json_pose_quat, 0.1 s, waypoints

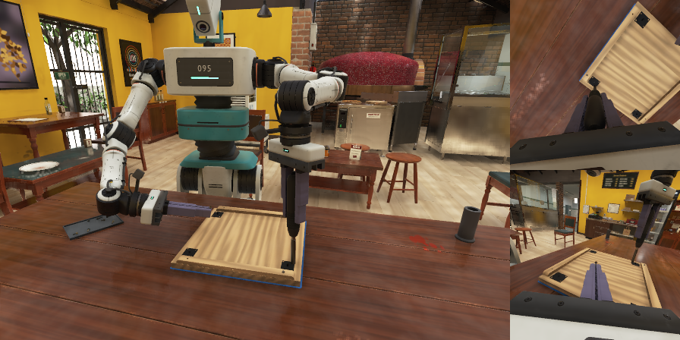R 464 77 76, -26 95 -19, 97 26 0, 2. L 586 320 148, 1 4 -100, -76 -65 -3, 30. Base. Camera 1165 295 440, -94 -11 -31, -11 99 1
{"right": {"position": [0.464, 0.077, 0.076], "rotation": [0.505, -0.468, -0.613, -0.387], "gripper": 0.002}, "left": {"position": [0.586, 0.320, 0.148], "rotation": [0.019, -0.907, 0.420, 0.001], "gripper": 0.030}, "base": [0.000, 0.000, 0.000]}

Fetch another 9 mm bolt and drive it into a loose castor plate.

{"right": {"position": [0.464, 0.079, 0.076], "rotation": [0.505, -0.469, -0.613, -0.387], "gripper": 0.000}, "left": {"position": [0.583, 0.321, 0.143], "rotation": [0.003, -0.907, 0.421, -0.002], "gripper": 0.001}, "base": [0.000, 0.000, 0.001]}
